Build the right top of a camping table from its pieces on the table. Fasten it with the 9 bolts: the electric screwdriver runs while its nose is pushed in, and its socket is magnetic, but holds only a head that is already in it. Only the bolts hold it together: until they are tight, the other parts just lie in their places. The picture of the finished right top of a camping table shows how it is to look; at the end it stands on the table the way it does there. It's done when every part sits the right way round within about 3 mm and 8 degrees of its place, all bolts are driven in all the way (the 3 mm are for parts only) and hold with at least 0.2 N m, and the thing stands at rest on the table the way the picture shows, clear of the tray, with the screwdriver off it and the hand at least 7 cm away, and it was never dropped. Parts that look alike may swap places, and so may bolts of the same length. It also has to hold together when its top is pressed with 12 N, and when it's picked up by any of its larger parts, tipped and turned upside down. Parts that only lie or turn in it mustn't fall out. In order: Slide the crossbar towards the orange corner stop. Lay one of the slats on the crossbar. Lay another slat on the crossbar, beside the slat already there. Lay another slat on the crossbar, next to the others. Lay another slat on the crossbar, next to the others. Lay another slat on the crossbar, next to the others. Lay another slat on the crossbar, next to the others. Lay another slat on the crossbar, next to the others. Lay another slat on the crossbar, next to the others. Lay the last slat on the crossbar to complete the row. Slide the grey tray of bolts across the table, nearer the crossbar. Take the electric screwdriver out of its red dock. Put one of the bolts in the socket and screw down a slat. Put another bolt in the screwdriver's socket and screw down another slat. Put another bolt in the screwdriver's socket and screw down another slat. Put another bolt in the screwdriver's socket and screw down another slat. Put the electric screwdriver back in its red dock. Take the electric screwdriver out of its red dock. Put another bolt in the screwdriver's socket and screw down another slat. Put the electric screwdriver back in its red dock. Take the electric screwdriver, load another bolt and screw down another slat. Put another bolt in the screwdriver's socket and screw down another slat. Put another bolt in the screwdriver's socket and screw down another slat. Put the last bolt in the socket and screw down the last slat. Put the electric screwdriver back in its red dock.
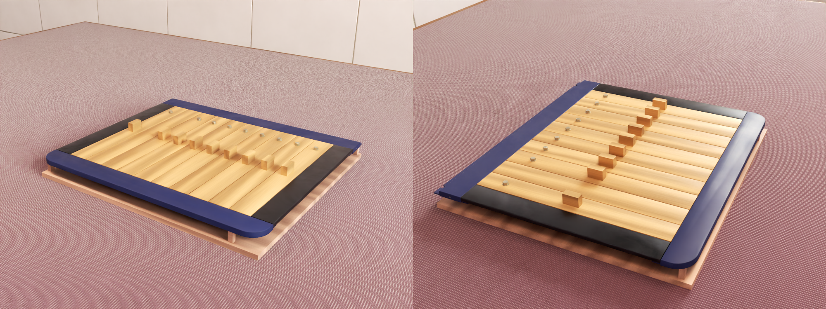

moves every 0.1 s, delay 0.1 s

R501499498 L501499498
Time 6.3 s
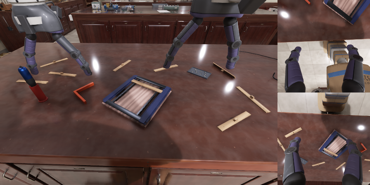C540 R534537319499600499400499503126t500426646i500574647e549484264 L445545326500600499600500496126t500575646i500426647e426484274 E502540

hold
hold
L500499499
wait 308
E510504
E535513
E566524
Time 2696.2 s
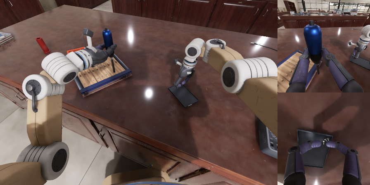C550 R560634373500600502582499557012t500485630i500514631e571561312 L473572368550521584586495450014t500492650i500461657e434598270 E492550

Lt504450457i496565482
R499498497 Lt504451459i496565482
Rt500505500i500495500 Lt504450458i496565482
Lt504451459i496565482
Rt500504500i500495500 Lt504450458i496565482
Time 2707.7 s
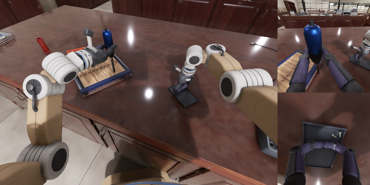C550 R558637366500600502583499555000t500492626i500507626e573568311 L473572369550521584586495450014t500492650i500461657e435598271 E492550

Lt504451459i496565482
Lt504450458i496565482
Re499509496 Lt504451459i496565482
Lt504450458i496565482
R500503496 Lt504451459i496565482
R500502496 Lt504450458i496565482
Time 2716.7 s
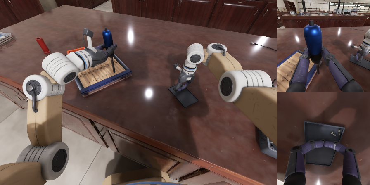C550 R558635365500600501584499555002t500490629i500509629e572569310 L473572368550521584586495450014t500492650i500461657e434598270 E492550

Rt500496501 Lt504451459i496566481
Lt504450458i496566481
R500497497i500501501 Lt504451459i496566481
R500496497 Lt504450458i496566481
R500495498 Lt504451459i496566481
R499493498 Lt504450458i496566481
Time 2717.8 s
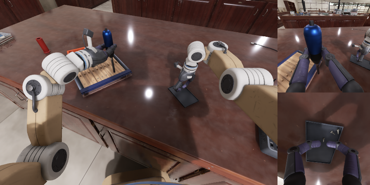C550 R558633365500600502584499555014t500485630i500515631e572567310 L473572368550521584586495450014t500492650i500461657e434598270 E492550

Lt504450458i496566481
Lt504451459i496566481
Lt504450458i496566481
Lt504451459i496566481
Lt504450458i496566481
Lt504451459i496566481
Lt504450458i496566481
Lt504451459i496566481
Lt504450458i496566481
Lt504451459i496566481
Lt504450458i496566481
Lt504451459i496566481
Lt504450458i496566481
Lt504451459i496566481
Lt504450458i496566481
Lt504451459i496566481
Lt504450458i496566481
Lt504451459i496566481
Lt504450458i496566481
Lt504451459i496566481
Lt504450458i496566481
Lt504451459i496566481
R499499498 Lt504450458i496566481
R498500498 Lt504451459i496566481
R498501498500501500500 Lt504450458i496566481
R499501498 Lt504451459i496566481
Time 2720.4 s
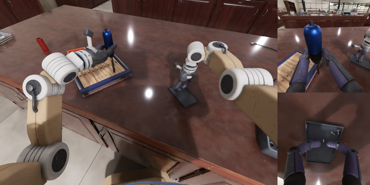C550 R558634365500600501584499555014t500485630i500515631e572567310 L473572368550521584586495450014t500492650i500461657e434598270 E492550

R499502498 Lt504450458i496566481
R499502497 Lt504451459i496566481
R499501497 Lt504450458i496566481
R500500497 Lt504451459i496566481
R500500497 Lt504450458i496566481
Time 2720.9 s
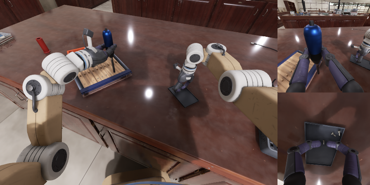C550 R558635365500600501584499554014t500485630i500515631e572568310 L473572368550521584586495450014t500492650i500461657e434598270 E492550

Lt504451459i496566481
R499499498 Lt504450458i496566481
R499499498 Lt504451459i496566481
R499500497 Lt504450458i496566481
R499500497 Lt504451459i496566481
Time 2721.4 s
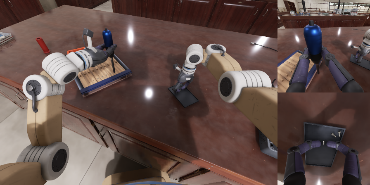C550 R558636365500600501584499554014t500485630i500515631e572569310 L473572368550521584586495450014t500492650i500461657e434598270 E492550

Lt504450458i496566481
R500498498 Lt504451459i496566481
Rt500500501 Lt504450458i496566481
Lt504451459i496566481
R499498497i500501501 Lt504450458i496566481
Lt504451459i496566481
Rt500499500 Lt504450458i496566481
Lt504451459i496566481
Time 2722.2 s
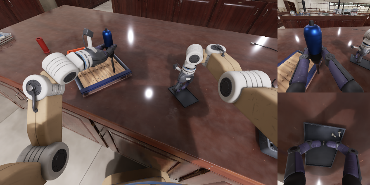C550 R558636365500600501584499554014t500484630i500515631e572569310 L473572368550521584586495450014t500492650i500461657e434598270 E492550

Lt504450458i496566481
Lt504451459i496566481
Lt504450458i496566481
Ri500501500 Lt504451459i496566481
R500501497 Lt504450458i496566481
R500503497i500499500 Lt504451459i496566481
R500504497t500504499i500494498 Lt504450458i496566481
R500504497t500508497i500488495 Lt504451459i496566481
R500505497t500510496i500486493 Lt504450458i496566481
Lt504451459i496566481
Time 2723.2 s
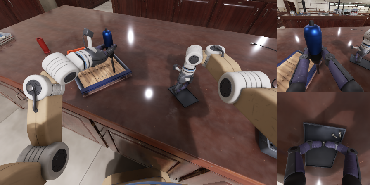C550 R558638366500600501584499554000t500490626i500507626e572570310 L473572369550521584586495450014t500492650i500461657e435598270 E492550

R500503497t500503501i500495499 Lt504450458i496566481
R500504497t500501502i500497501 Lt504451459i496566481
Rt500499503i500499502 Lt504450458i496566481
R500505497 Lt504451459i496566481
Rt500500502i500499501 Lt504450458i496566481
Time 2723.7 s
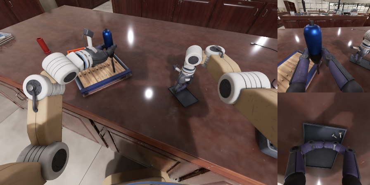C550 R558638366500600502584499554000t500491625i500506626e572570310 L473572369550521584586495450014t500492650i500461657e435598271 E492550

Rt500501501i500497500 Lt504451459i496566481
Rt500504500i500493497 Lt504450458i496566481
Rt500505500i500492497 Lt504451459i496566481
Rt500506500i500491497 Lt504450458i496566481
Lt504451459i496566481
Lt504450458i496566481
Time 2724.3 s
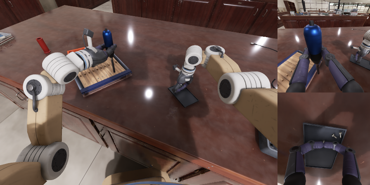C550 R558638366500600502584499554000t500492625i500506626e572570310 L473572369550521584586495450014t500492650i500461657e435598271 E492550

Rt500505499 Lt504451459i496566481
Lt504450458i496566481
Lt504451459i496566481
Lt504450458i496566481
Lt504451459i496566481
Re498511495 Lt504450458i496566481
Rt500508497i500486493 Lt504451459i496566481
R500504497t500512494i500482488 Lt504450458i496566481
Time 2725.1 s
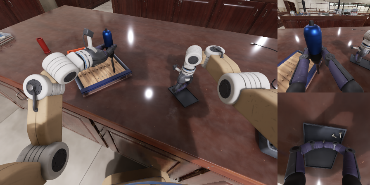C550 R558638366500600502584499554000t500492626i500506626e572571310 L473572369550521584586495450014t500492650i500461657e435598271 E492550

R500503497i500481488 Lt504451459i496566481
R500502497 Lt504450458i496566481
R500501497 Lt504451459i496566481
R501500497 Lt504450458i496566481
R501499497 Lt504451459i496566481
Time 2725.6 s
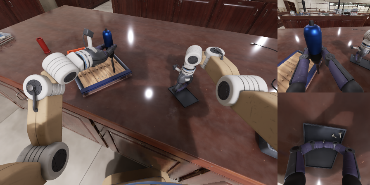C550 R558638366500600502584499554000t500492626i500506627e571572309 L473572369550521584586495450014t500492650i500461657e434598270 E492550

Rt500512493i500480486 Lt504450458i496566481
R500499497 Lt504451459i496566481
Lt504450458i496566481
Lt504451459i496566481
R501499497 Lt504450458i496566481
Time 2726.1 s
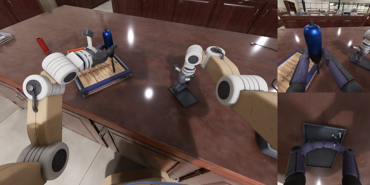C550 R558637366500600502584499554000t500492627i500506627e571572309 L473572368550521584586495450014t500492650i500461657e434598270 E492550

Lt504451459i496566481
Lt504450458i496566481
R500499497 Lt504451459i496566481
R500498497 Lt504450458i496566481
Lt504451459i496566481
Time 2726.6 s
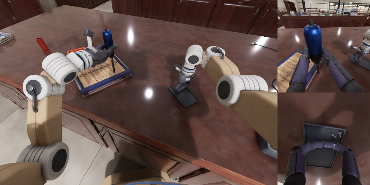C550 R558637366500600501584499554000t500492627i500506628e572572309 L473572368550521584586495450014t500492650i500461657e434598270 E492550

Rt500511493i500481486 Lt504450458i496566481
Rt500509494i500485489 Lt504451459i496566481
Rt500507496i500488492 Lt504450458i496566481
R500498497t500504498i500491495 Lt504451459i496566481
Rt500502499i500495497 Lt504450458i496566481
Rt500500501i500499499 Lt504451459i496566481
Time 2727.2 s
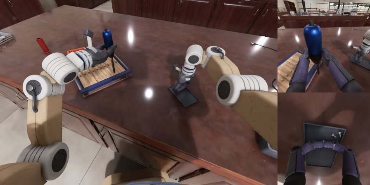C550 R558637365500600501584499554000t500492627i500506628e571572309 L473572368550521584586495450014t500492650i500461657e434598270 E492550

Rt500499501 Lt504450458i496566481
Lt504451459i496566481
R500497498t500502500i500497499 Lt504450458i496566481
Rt500503499i500496498 Lt504451459i496566481
Ri500495498 Lt504450458i496566481
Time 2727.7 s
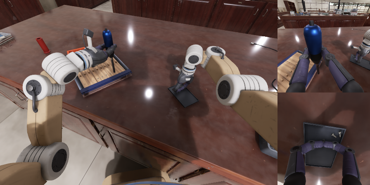C550 R558637365500600501584499554000t500492628i500506628e571572309 L473572368550521584586495450014t500492650i500461657e434598270 E492550

R500497497t500504498i500494497 Lt504451459i496566481
Ri500493497 Lt504450458i496566481
Rt500505498i500492496 Lt504451459i496566481
Rt500506497i500491495 Lt504450458i496566481
R499497497i500490494 Lt504451459i496566481
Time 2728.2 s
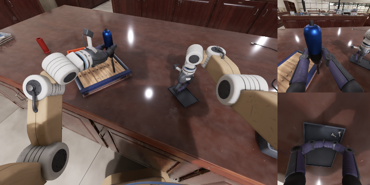C550 R558637365500600501584499554000t500493629i500506629e572571309 L473572368550521584586495450014t500492650i500461657e434598270 E492550

R499496497t500507496i500489493 Lt504450458i496566481
R499495498 Lt504451459i496566481
R499494498t500508495i500488492 Lt504450458i496566481
R499493497i500487491 Lt504451459i496566481
R499493497t500507496i500489493 Lt504450458i496566481
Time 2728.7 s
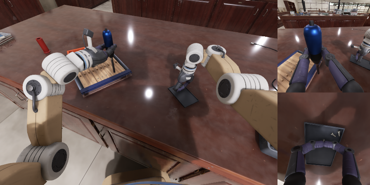C550 R558635365500600501584499554000t500493629i500506629e571571309 L473572368550521584586495450014t500492650i500461657e434598270 E492550

R500493497t500504498i500492496 Lt504451459i496566481
R500493497t500502499i500496498 Lt504450458i496566481
R499494497 Lt504451459i496566481
Ri500495497 Lt504450458i496566481
Rt500503498 Lt504451459i496566481
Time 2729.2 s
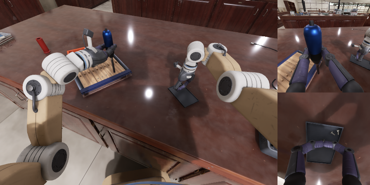C550 R558633365500600501584499554000t500493629i500506630e571569310 L473572368550521584586495450014t500492650i500461657e434598270 E492550

R500497497t500504498i500494496 Lt504450458i496566481
Rt500504497i500493495 Lt504451459i496566481
Rt500505497i500492495 Lt504450458i496566481
Ri500491494 Lt504451459i496566481
Lt504450458i496566481
Rt500506496i500490493 Lt504451459i496566481
Rt500507496i500489493 Lt504450458i496566481
Rt500507495i500488492 Lt504451459i496566481
Lt504450458i496566481
Rt500508495i500487491 Lt504451459i496566481
Rt500508494i500486490 Lt504450458i496566481
Rt500509494 Lt504451459i496566481
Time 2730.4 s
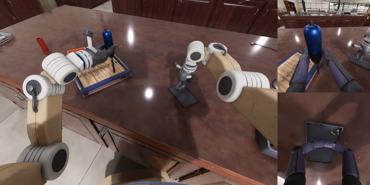C550 R558633365500600501584499554000t500493629i500506630e571569310 L473572368550521584586495450014t500492650i500461657e434598270 E492550

Rt500508495i500487491 Lt504450458i496566481
Rt500505497i500491494 Lt504451459i496566481
Rt500503499i500494497 Lt504450458i496566481
Rt500502499i500495497 Lt504451459i496566481
Lt504450458i496566481
Lt504451459i496566481
Lt504450458i496566481
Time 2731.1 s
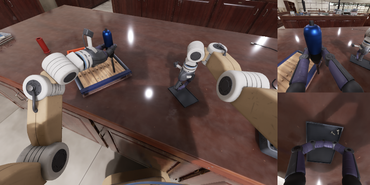C550 R558633365500600501584499554000t500493629i500506630e571569310 L473572368550521584586495450014t500492650i500461657e434598270 E492550

Lt504451459i496566481
Lt504450458i496566481
Lt504451459i496566481
Lt504450458i496566481
Lt504451459i496566481
Lt504450458i496566481
Lt504451459i496566481
Lt504450458i496566481
Lt504451459i496566481
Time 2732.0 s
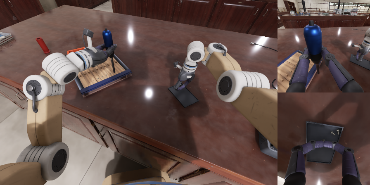C550 R558633365500600501584499554000t500494629i500505630e571569310 L473572368550521584586495450014t500492650i500461657e434598270 E492550

Lt504450458i496566481
Lt504451459i496566481
Lt504450458i496566481
Lt504451459i496566481
Lt504450458i496566481
Lt504451459i496566481
Lt504450458i496566481
Lt504451459i496566481
Lt504450458i496566481
Lt504451459i496566481
Lt504450458i496566481
Lt504451459i496566481
Lt504450458i496566481
Lt504451459i496566481
Lt504450458i496566481
Lt504451459i496566481
Lt504450458i496566481
Lt504451459i496566481
Lt504450458i496566481
Lt504451459i496566481
Lt504450458i496566481
Lt504451459i496566481
Lt504450458i496566481
Lt504451459i496566481
Lt504450458i496566481
Lt504451459i496566481
Lt504450458i496566481
Lt504451459i496566481
Lt504450458i496566481
Lt504451459i496566481
Lt504450458i496566481
Lt504451459i496566481
Lt504450458i496566481
Lt504451459i496566481
Lt504450458i496566481
Lt504451459i496566481
Lt504450458i496566481
Lt504451459i496566481
Lt504450458i496566481
Lt504451459i496566481
Lt504450458i496566481
Lt504451459i496566481
Lt504450458i496566481
Lt504451459i496566481
Lt504450458i496566481
Lt504451459i496566481
Lt504450458i496566481
Lt504451459i496566481
Lt504450458i496566481
Lt504451459i496566481
Lt504450458i496566481
Lt504451459i496566481
Lt504450458i496566481
Lt504451459i496566481
Lt504450458i496566481
Lt504451459i496566481
Lt504450458i496566481
Lt504451459i496566481
Lt504450458i496566481
Lt504451459i496566481
Lt504450458i496566481
Lt504451459i496566481
Lt504450458i496566481
Ri500495496 Lt504451459i496566481
Lt504450458i496566481
Lt504451459i496566481
Lt504450458i496566481
Lt504451459i496566481
Rt500502500 Lt504450458i496566481
Lt504451459i496566481
Lt504450458i496566481
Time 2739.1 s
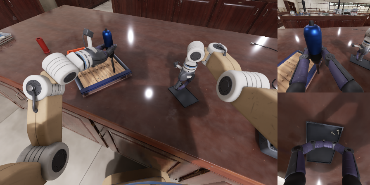C550 R558633365500600501584499554000t500494629i500505630e571569310 L473572368550521584586495450014t500492650i500461657e434598270 E492550

Lt504451459i496566481
Lt504450458i496566481
Lt504451459i496566481
Lt504450458i496566481
Lt504451459i496566481
Lt504450458i496566481
Lt504451459i496566481
Lt504450458i496566481
Lt504451459i496566481
R499496498 Lt504450458i496566481
R499494498 Lt504451459i496566481
